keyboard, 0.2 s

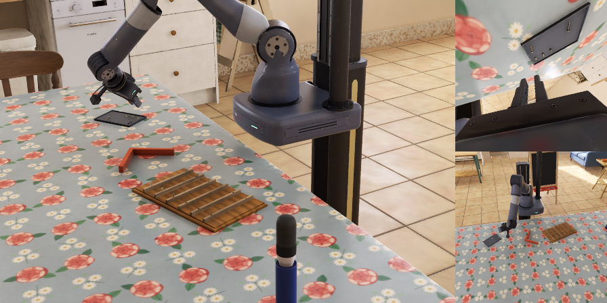R -318 689 2018, 28 72 63, -79 -20 57, 16. Base. Camera 773, -1 40 92, 100 3 0

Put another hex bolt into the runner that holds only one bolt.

> a20 w39 k3 q5 l5
